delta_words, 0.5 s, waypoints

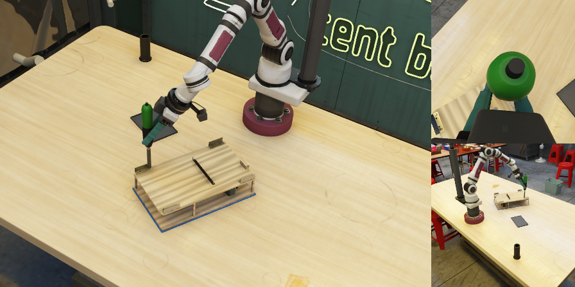R -129 1107 1274, -53 84 3, 7 1 100, 30. Camera 1301, 4 66 75, 100 -5 0

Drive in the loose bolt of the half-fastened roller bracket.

R left 12 up 13 near 9 tipnear 3 ccw 2 tipleft 6 close 30
